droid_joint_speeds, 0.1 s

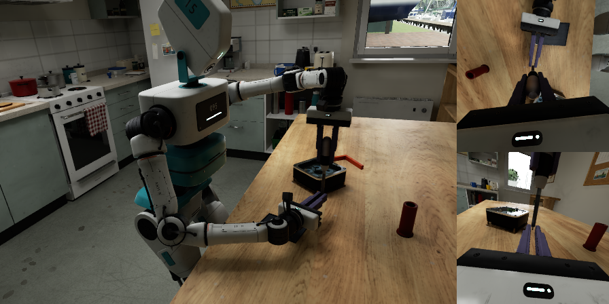R joints 25 19 -33 80 -65 49 -87, 529 41 80, 26 97 -3, 97 -26 1, 12. L joints 102 12 -86 67 99 -100 -31, 531 51 222, -1 -1 -100, -100 -5 1, 29. Torso joints 295. Base. Camera 707 -909 650, -45 80 -39, 88 47 -5

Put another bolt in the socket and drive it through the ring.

[0.00, 0.00, 0.00, 0.00, 0.00, 0.00, 0.00, 0.91, 0.04, -0.02, 0.03, -0.05, 0.02, -0.06, -0.02, 1.00, 0.000, 0.000, 0.000, 0.00]
